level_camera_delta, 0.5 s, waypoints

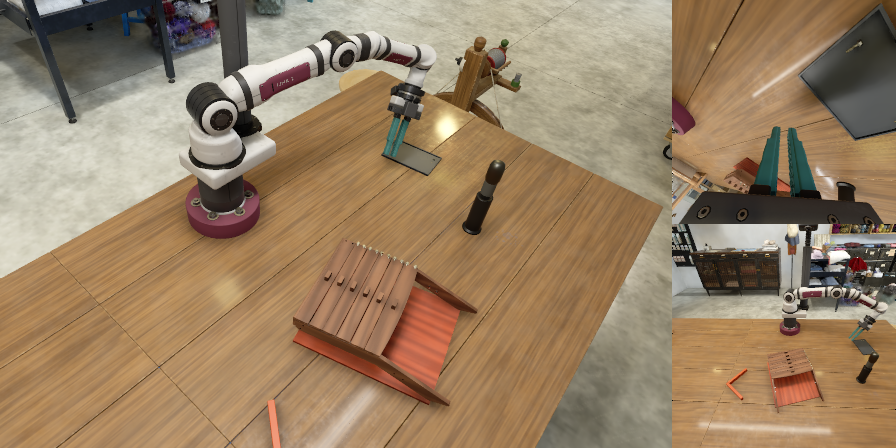R 211 764 1015, -23 84 -48, 95 30 8, 10. Camera 829, 6 72 69, 100 -8 0

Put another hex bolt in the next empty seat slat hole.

R528512580538572469500
